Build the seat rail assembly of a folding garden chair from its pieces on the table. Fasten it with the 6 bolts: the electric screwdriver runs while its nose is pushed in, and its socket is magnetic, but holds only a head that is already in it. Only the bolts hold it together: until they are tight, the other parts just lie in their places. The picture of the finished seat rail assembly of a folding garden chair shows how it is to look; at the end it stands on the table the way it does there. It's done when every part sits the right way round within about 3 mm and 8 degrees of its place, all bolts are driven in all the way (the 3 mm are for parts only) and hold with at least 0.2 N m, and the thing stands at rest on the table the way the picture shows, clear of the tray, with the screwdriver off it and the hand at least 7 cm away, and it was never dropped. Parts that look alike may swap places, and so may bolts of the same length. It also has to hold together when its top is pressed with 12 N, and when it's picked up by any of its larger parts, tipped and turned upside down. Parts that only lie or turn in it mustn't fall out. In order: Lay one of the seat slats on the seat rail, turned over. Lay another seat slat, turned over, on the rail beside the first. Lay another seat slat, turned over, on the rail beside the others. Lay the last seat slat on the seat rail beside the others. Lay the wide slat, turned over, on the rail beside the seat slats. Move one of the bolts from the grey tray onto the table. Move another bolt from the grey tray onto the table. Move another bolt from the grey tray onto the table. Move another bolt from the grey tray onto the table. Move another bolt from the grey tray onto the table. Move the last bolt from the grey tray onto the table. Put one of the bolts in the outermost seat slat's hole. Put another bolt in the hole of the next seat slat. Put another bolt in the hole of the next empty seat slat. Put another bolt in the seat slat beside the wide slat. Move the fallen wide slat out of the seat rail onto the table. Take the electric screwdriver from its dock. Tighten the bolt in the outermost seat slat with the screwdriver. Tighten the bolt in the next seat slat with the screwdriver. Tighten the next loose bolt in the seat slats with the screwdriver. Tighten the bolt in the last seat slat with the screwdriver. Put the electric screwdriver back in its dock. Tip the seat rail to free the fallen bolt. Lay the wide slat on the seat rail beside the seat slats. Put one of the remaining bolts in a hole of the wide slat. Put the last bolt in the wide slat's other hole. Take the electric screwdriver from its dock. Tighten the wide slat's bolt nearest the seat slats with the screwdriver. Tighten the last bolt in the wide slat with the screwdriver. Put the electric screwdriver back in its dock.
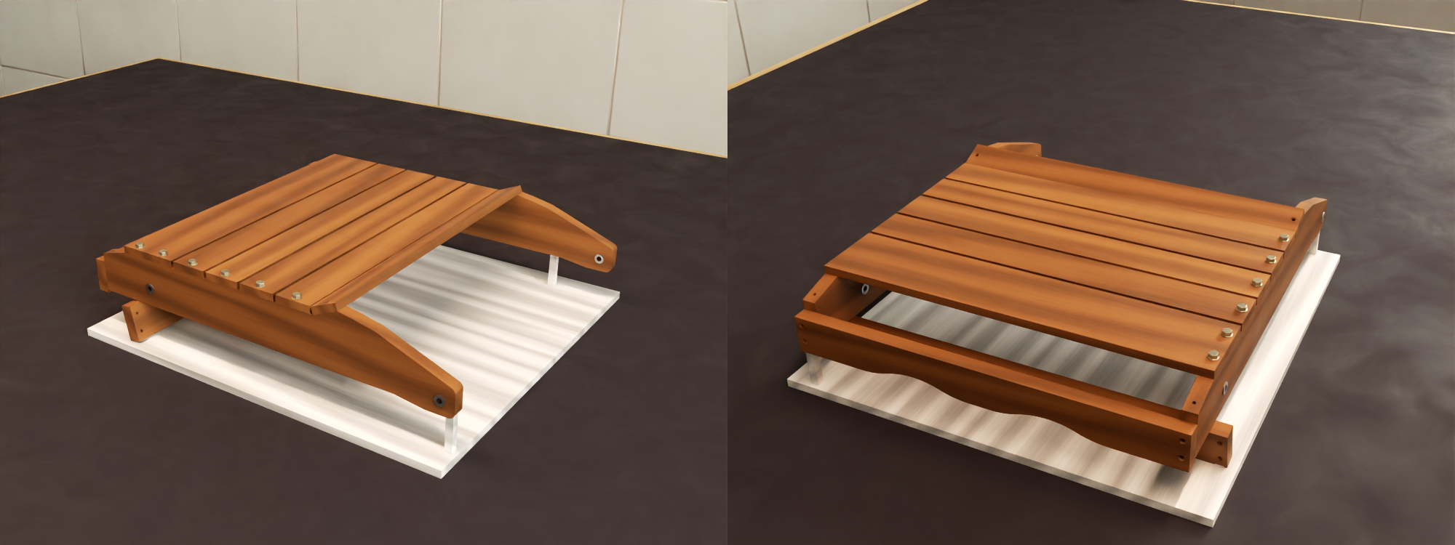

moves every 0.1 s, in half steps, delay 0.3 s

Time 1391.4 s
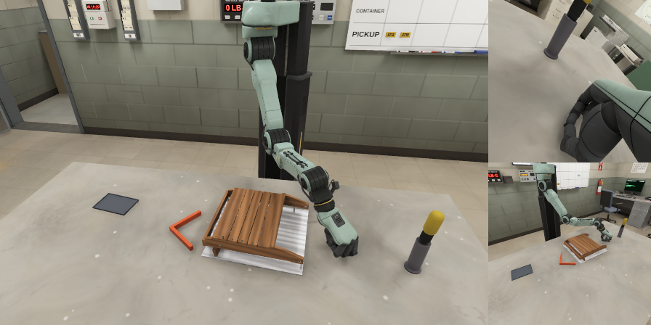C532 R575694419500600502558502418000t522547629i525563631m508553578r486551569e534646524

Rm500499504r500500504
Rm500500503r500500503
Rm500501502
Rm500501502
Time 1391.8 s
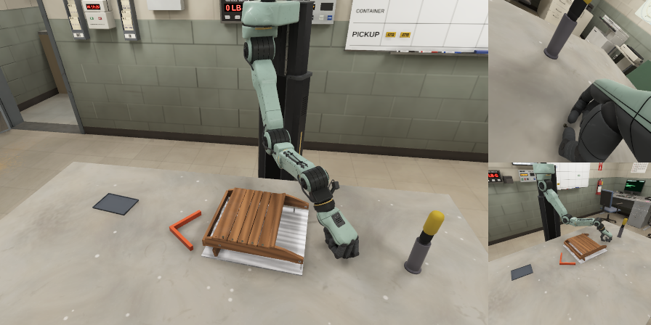C532 R575694419500600502558502418002t522541629i524571631m508552584r486549576e534646524

Rm500501502
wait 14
R499496502
R500484503500502500500
R500478503496510505500
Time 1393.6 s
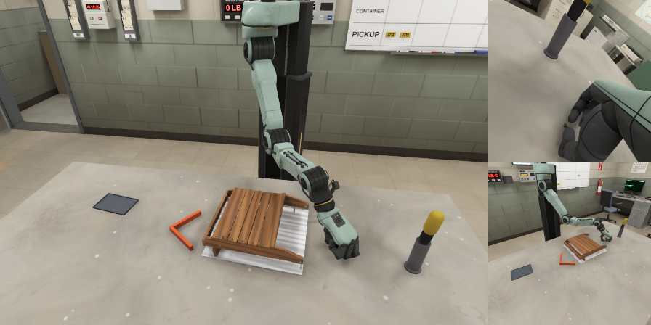C532 R575694419500600502558502418003t522540629i524573631m508552589r486549580e534646524

R499484504492524514500
R497492507487536520500
R497494507483542522500
R498494506484540520500
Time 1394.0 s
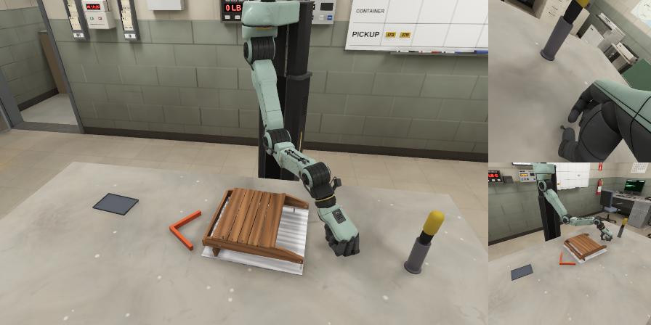C532 R575691420497600500553502415003t522540629i524573631m508552589r486549580e534647525

R498494503487534520500
R498496503490526515500
R499498502493518509500
R499498502495510506500
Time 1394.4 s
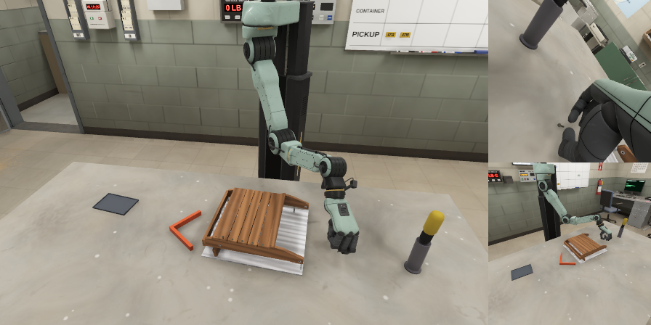C532 R573689421481598492525497403003t522540629i524573631m508552589r486549580e540651531

hold
hold
hold
hold
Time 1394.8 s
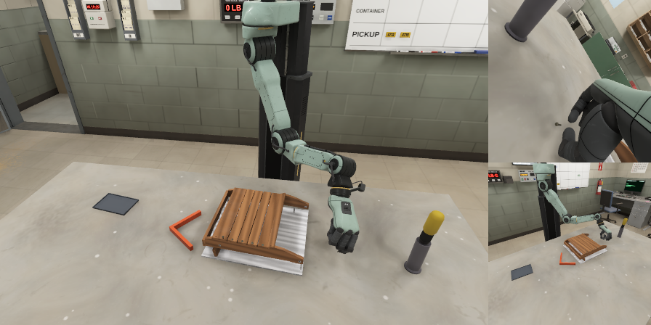C532 R572688421474596490514494401003t522540629i524573631m508552589r486549580e543650533

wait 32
R502500501
R507506501500496500500
R512512502500490500500
R513516503500488500500
R513518503500488500500
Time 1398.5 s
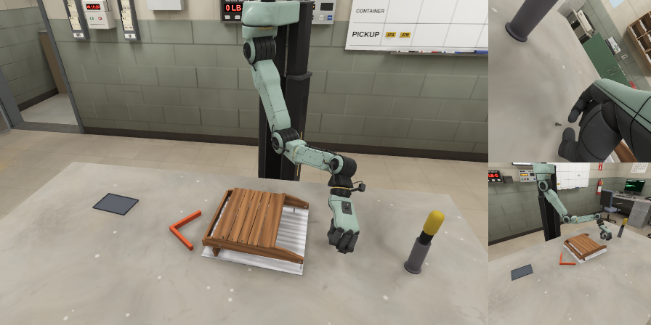C532 R573689421474596490514494401003t522540629i524573631m508552589r486549580e544650533

R509516502
R500514500
hold
hold
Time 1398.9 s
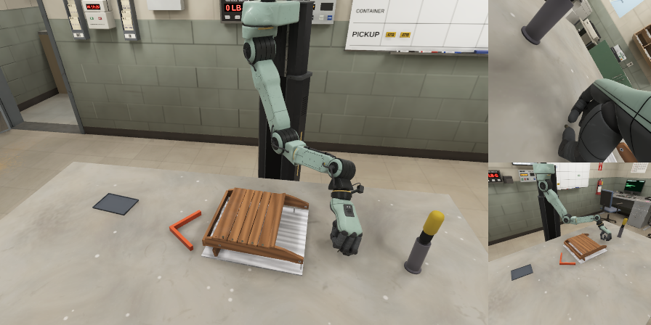C532 R576692422474596488523494403003t522540629i524573631m508552589r486549580e543651534

R500502500
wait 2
Rt500503500i500496500
Rt500504500i500495500
Rt500504500
Rt500503500i501495500
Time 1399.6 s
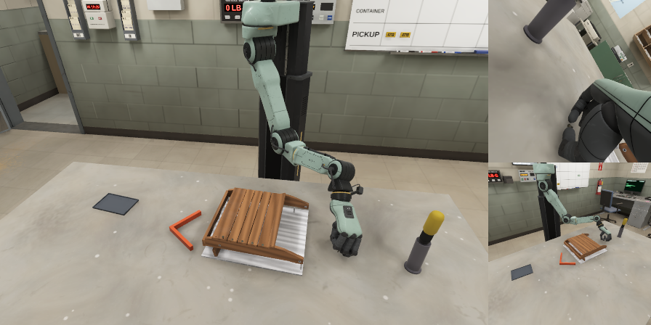C532 R576693422475596488523494403003t522540628i524572631m508552589r486549580e543651534

Rt500503500i501495500
Rt500503500i501495500
Rt500503500i500496500
Rt500500499i500499499
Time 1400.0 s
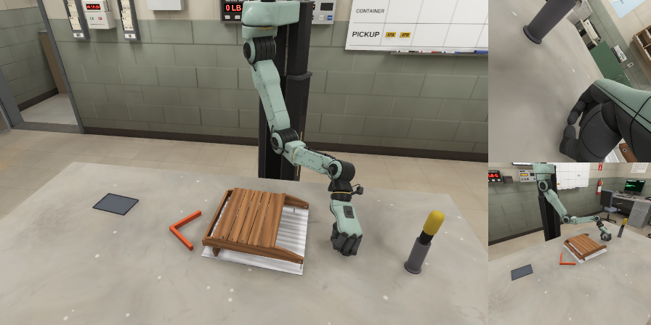C532 R576693421475596488523493403000t522545628i525567631m508552589r486549580e543651534

Rt500501498i500498498m500500497r500500497
Rm500500496
Rt501503499i501497499r500500496
Rm500500496r500500497
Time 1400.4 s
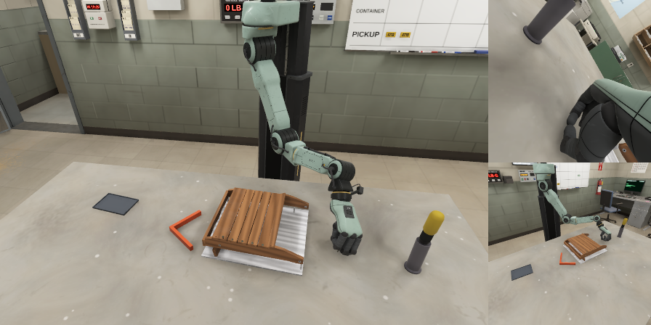C532 R576693421475596488523493403000t522545629i525565631m508552589r486549579e543651534

Rr500500497
Ri500497499m500500497r500501497
hold
R500500500
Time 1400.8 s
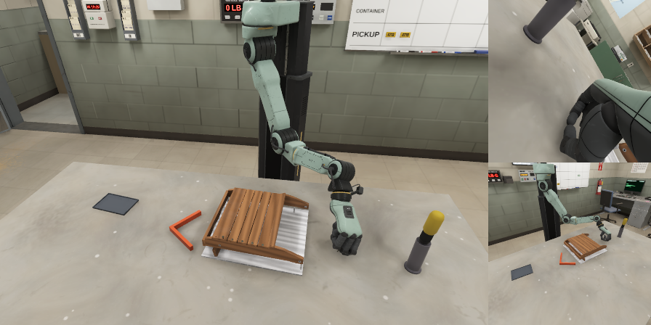C532 R576693421475596488523493403000t522545628i525565630m508552584r486549575e543651534

R500498500
R500494500
R500490500
R500488500
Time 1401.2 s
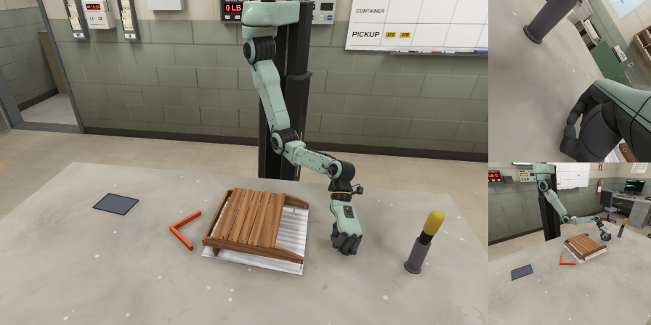C532 R576693421475596488523494403000t522545629i525565630m508552582r486550572e543651534

R500488500
R500490500m500501499
R500494500
hold
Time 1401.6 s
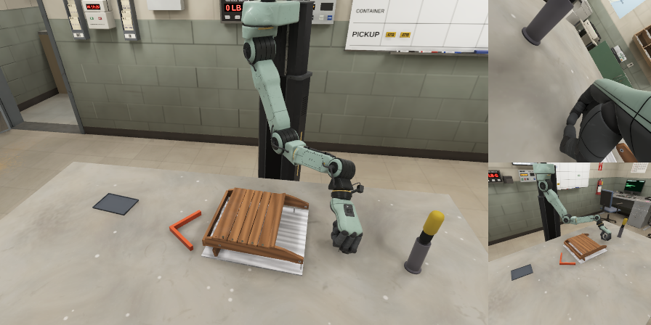C532 R576691422475596488523494403000t522546629i525564630m508552582r486550572e543651534

R500498500
hold
hold
hold
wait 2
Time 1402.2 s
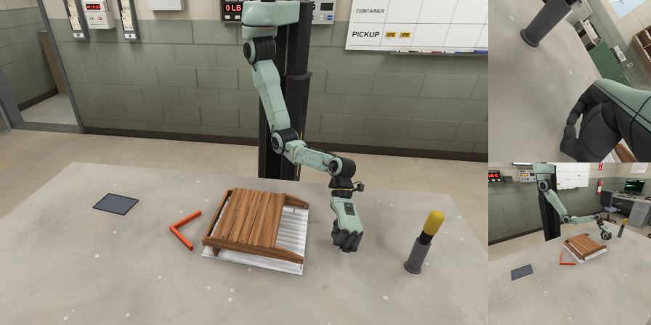C532 R576690421475596488523494403000t522546629i525564630m508553581r486550572e543651534

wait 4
Ri500499500
R494492501
R487478500m500500501
R473458499503500500500t500502499r500500501
R460434499507500498500m500499502
R446424498507500498500r500500502
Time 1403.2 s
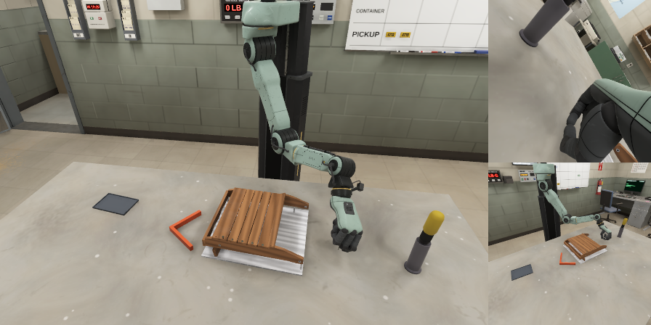C532 R575689422475596488523494403000t523546629i525565631m508553581r486550572e543651534

R434428496510502497500m500500502
R423440494511502499500
R413450494512502497500
R407468495514504496500
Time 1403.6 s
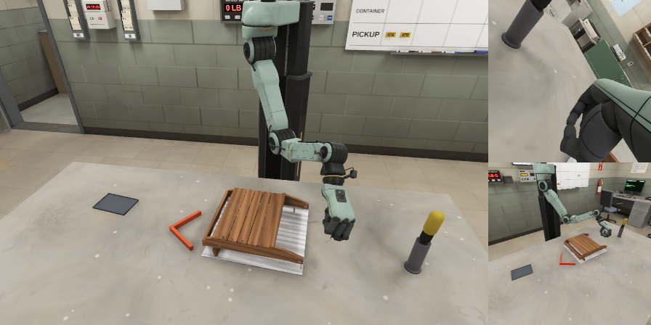C532 R565675421476597491523497403000t522546628i525564631m508552583r486550574e540650531

R405482493512504497500r500499501
R403490494512502497500
R400496494512502497500m500500501
R400500494512502497500
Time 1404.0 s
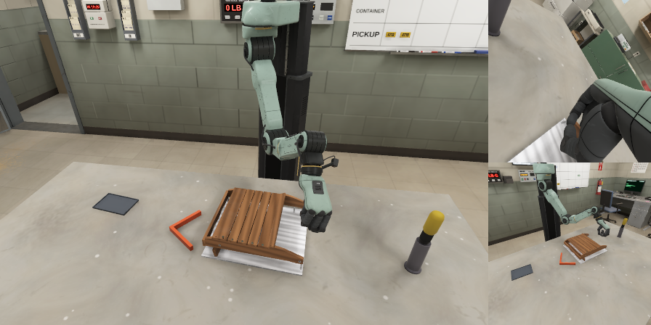C532 R549666421479598499521504402000t522546628i525564631m508553584r486550574e533647525

R400500494514504496500
R400498494514504496500
R400500494512502497500
R400500494512502497500
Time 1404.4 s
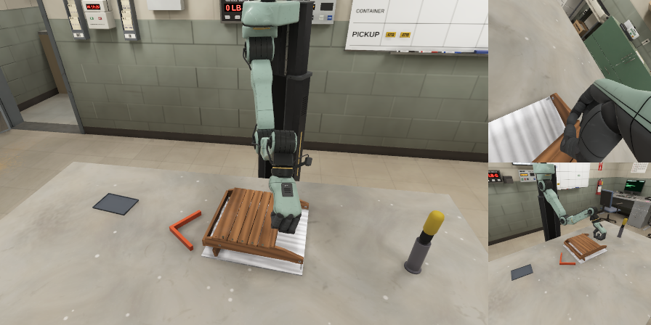C532 R527665420481598509520513403000t522546628i525564631m508553584r486549575e523645520

R401500495512502497500
R403502494512502497500
R401506493512504497500
R408508493510504497500
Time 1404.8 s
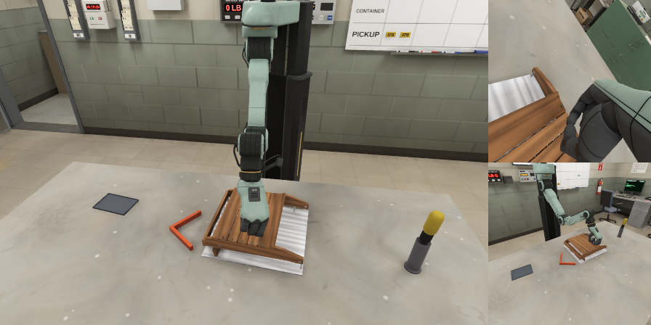C532 R502665419485597521519523405000t522546628i525564631m508553584r486549575e511639514

R420510495507502498500
R441508497506500499500
R463506498504500498500
R482502501
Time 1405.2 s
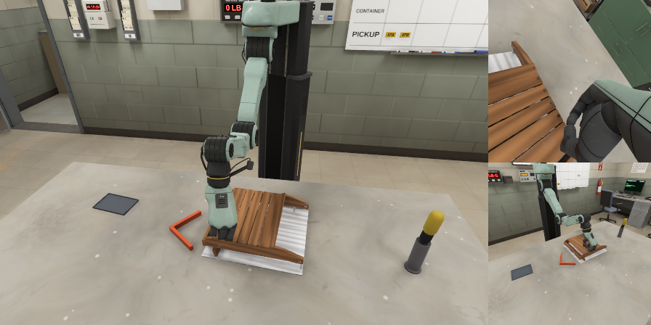C532 R483666418488595529517531406000t522546628i525564631m508553584r486549575e500631508

hold
hold
R500500500
hold
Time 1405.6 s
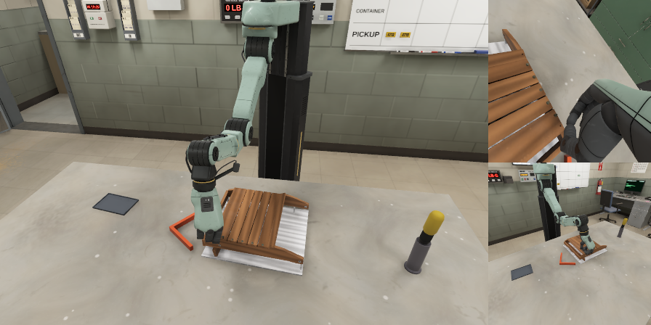C532 R474668418489594532518534408000t522546628i525564631m508553584r486549575e494627506

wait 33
R502502501
R507504501
R512508502
R510510503
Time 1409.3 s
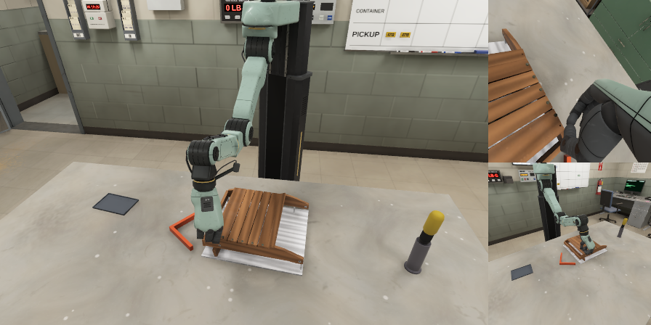C532 R474668418489594532517534407000t522546628i525564631m508553584r486549575e494627507

R506510502
R502508501
hold
R500502500
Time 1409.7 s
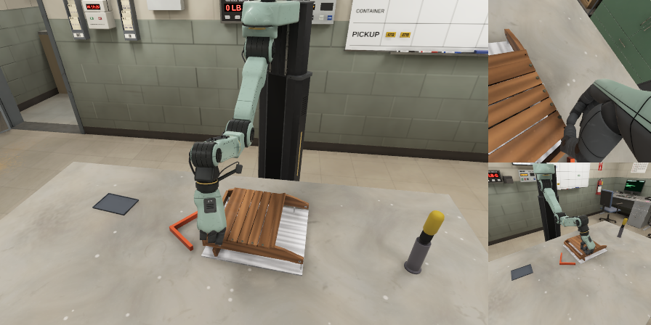C532 R476669418489594532517534407000t522546628i525564631m508553584r486549575e495628507

hold
hold
hold
hold
R499504502
